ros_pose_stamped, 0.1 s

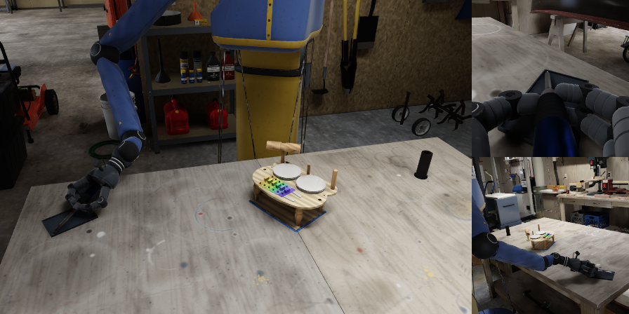R 830 -427 33, 91 -24 -34, -25 -97 2, 11, tips 0 -19 157, 15 14 159, -15 13 160. Base. Camera 1640 344 793, -83 -24 -50, -28 96 0
pose: {position: {x: 0.8297, y: -0.4269, z: 0.0331}, orientation: {x: 0.814, y: -0.097, z: 0.567, w: 0.079}}
gripper: {position: 0.0107}
thumb: {thumb_x: 0.0000, thumb_y: -0.0195, thumb_z: 0.1568}
index: {index_x: 0.0152, index_y: 0.0140, index_z: 0.1585}
middle: {middle_x: -0.0152, middle_y: 0.0135, middle_z: 0.1596}
base: {forward: 0.0000, left: 0.0000, turn_left: 0.000}

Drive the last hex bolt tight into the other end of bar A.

pose: {position: {x: 0.8297, y: -0.4269, z: 0.0336}, orientation: {x: 0.816, y: -0.097, z: 0.564, w: 0.079}}
gripper: {position: 0.0006}
thumb: {thumb_x: 0.0000, thumb_y: -0.0048, thumb_z: 0.1483}
index: {index_x: 0.0152, index_y: 0.0020, index_z: 0.1525}
middle: {middle_x: -0.0152, middle_y: 0.0015, middle_z: 0.1516}
base: {forward: 0.0000, left: -0.0001, turn_left: -0.001}
